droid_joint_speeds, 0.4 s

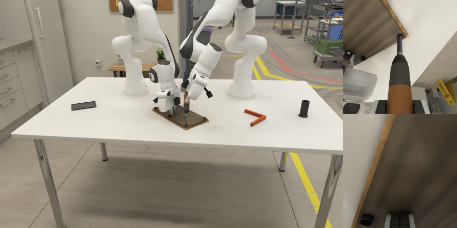R joints 26 26 12 144 -3 3 -31, 423 -50 788, 6 15 -99, -94 34 0, 2. L joints 22 17 9 126 49 25 -92, 566 43 929, 9 -47 -88, 98 19 0, 30. Camera 1842 161 1439, -90 -14 -42, -14 99 -3

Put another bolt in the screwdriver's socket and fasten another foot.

[0.00, 0.01, 0.00, 0.00, 0.00, 0.00, 0.00, 1.00, 0.01, -0.06, -0.02, 0.00, -0.06, 0.05, 0.07, 1.00]
